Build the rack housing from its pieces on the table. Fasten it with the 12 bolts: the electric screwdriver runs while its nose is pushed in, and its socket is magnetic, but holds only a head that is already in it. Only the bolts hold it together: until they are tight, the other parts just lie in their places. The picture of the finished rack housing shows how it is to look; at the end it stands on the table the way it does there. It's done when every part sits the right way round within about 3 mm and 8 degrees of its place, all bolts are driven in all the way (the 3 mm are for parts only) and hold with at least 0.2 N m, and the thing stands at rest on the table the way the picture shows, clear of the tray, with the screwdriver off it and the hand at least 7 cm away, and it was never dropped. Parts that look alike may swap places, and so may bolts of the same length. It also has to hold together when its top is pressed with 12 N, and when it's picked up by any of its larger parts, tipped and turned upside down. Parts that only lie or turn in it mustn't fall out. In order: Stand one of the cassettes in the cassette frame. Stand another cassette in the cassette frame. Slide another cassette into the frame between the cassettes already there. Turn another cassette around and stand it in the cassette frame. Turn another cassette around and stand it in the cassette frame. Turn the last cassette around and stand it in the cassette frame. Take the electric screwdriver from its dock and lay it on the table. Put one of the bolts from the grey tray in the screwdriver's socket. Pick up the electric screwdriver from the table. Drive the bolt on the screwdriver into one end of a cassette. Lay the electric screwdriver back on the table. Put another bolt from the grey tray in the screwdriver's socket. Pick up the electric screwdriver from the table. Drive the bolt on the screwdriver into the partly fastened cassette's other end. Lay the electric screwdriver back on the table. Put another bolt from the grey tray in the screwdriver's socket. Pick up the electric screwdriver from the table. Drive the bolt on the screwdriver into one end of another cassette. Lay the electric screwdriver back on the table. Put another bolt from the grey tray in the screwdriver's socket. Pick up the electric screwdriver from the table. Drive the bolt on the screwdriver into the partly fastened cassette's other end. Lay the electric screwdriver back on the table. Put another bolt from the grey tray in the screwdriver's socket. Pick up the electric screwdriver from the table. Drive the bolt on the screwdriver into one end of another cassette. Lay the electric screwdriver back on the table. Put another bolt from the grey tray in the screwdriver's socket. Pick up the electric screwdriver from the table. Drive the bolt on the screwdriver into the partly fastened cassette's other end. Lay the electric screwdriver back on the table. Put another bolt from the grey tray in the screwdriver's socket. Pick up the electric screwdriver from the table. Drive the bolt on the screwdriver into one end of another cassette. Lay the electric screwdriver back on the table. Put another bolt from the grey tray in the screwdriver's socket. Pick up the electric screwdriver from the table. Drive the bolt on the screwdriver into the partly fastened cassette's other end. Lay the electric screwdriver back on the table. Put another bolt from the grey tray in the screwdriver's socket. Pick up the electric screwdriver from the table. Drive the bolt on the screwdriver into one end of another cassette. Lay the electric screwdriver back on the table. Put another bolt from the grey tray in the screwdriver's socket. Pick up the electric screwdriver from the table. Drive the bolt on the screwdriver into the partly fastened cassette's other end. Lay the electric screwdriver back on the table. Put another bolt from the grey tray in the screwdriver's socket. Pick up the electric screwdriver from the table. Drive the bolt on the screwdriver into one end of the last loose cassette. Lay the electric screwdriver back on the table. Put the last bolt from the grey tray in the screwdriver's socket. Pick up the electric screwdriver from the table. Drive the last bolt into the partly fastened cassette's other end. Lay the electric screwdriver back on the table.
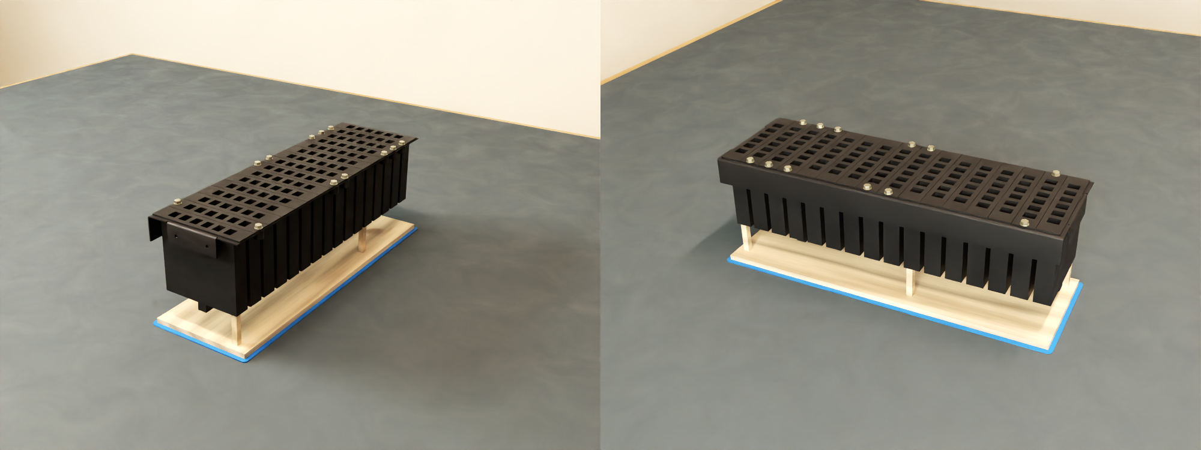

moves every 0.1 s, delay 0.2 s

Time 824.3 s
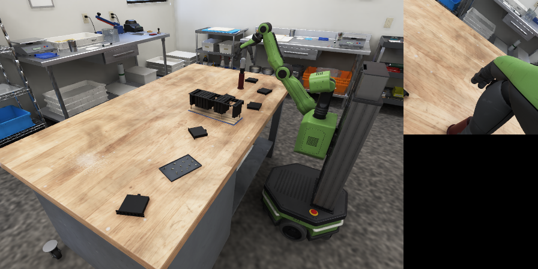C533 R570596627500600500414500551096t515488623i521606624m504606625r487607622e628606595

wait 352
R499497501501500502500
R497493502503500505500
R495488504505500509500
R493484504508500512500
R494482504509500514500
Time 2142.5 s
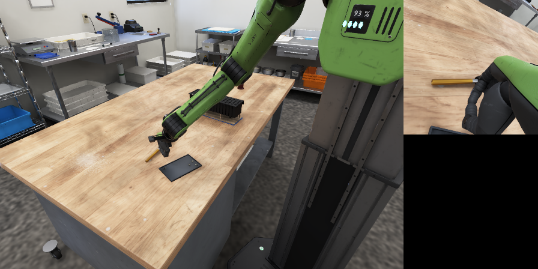C533 R458642435494600501455497589000t518539606i519551608m507545564r490542557e529556441

R483502503499482502500
R483503503499482501500
R483504503499483502500
R484504502499484502500
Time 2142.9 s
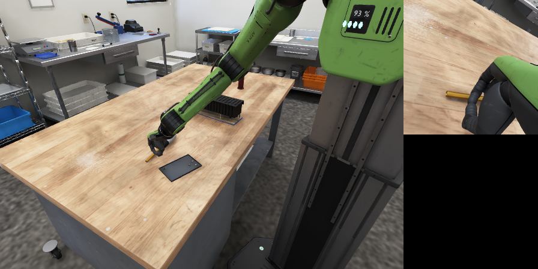C533 R450643436493600497433498574000t518539606i519551608m507545564r490542557e527553443

R487503502500486502500
R490503502500489502500
R493502502500492501500
R496502501500495501500
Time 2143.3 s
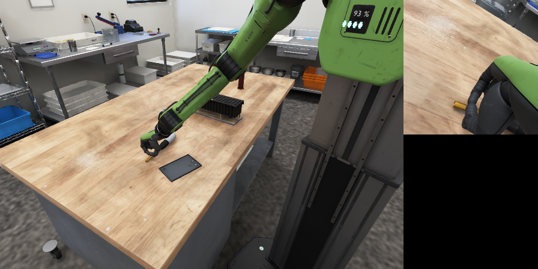C533 R444645437492599494418497558000t518539606i519551608m507545564r490542557e525553443

hold
hold
R499499500
hold
hold
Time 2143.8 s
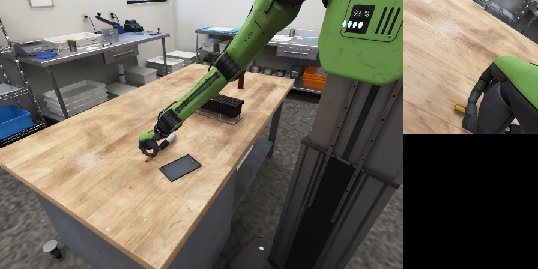C533 R442646437491599493415496552000t518539606i519551608m507545564r490542557e524553442

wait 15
R499500498
R497500496499501501500
R495501493497503501500
R495502491497504501500
R495503491497503501500
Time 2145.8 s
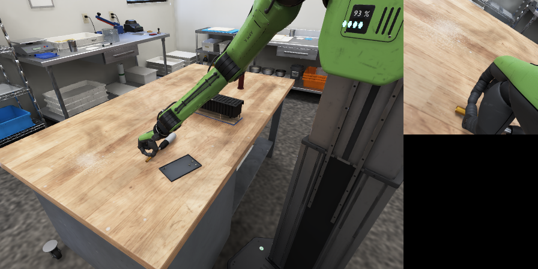C533 R442646436491599493415496553000t518539606i519551608m507545564r490542557e524553442

R494504490498502501500
R495507491499501500500
R496508493
R498507496499500500500
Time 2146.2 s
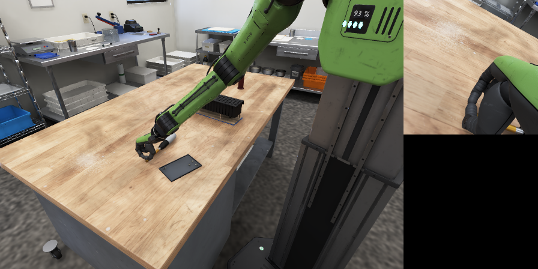C533 R439647432489599489418497557000t518539606i519551608m507545564r490542557e523556438

R500507498499500500500
R500505500
R500503501
R501501502
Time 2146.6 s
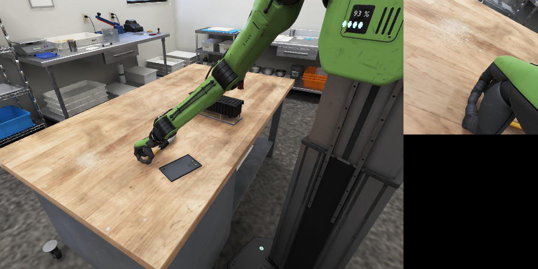C533 R438650430489599488418498557000t518539606i519551608m507545564r490542557e521558434

R501501502
R501500502
R501500502
R501500502
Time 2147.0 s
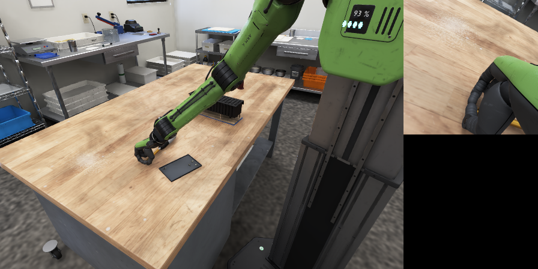C533 R438651431489599488418498557000t518539606i519551608m507545564r490542557e521559433

R501500502
R500500502501500499500
R500500502502500499500
hold
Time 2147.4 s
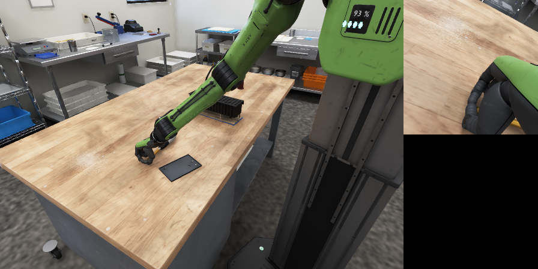C533 R439651432489599488418498557000t518539606i519551608m507545564r490542557e521558434

R500500502
R500499501501500499500
R501498501502500499500
R502498500502500499500
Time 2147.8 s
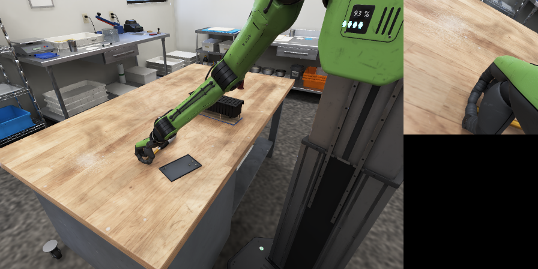C533 R438652432490599489418498557000t518539606i519552608m507545564r490542557e521558433

R503499499502500499500
R503500499501500499500
R503501499
R503501499501500499500
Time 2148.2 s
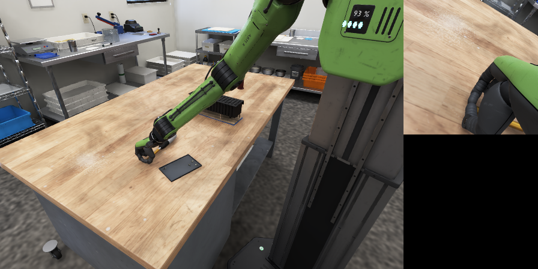C533 R439651432492599492418498557000t518539606i519552608m507545564r490542557e521558434

R503501500
R503501500501500499500
hold
R502500500t499503498
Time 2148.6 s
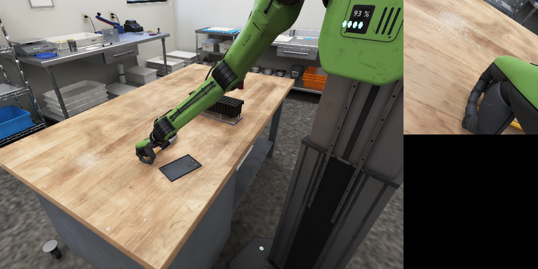C533 R440651432494600493418499557000t518539606i519552608m507545564r490542557e521558434

R502500500501500499500
R502500501502500499500
R501500500502499499500
R500500500502499499500
